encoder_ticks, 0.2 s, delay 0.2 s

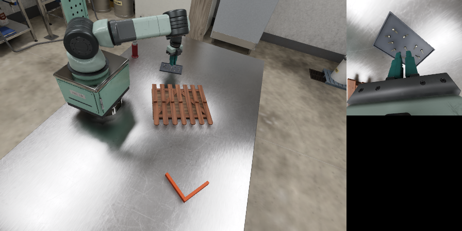R joints -34 80 59 85 105 -61 -40, 207 478 53, 0 0 -100, 47 88 0, 12. Camera 527 -560 773, -16 64 -75, 92 37 12
1660,2953,2716,3019,3241,1358,1597,12

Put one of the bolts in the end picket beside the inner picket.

1660,2967,2725,2995,3236,1346,1452,12
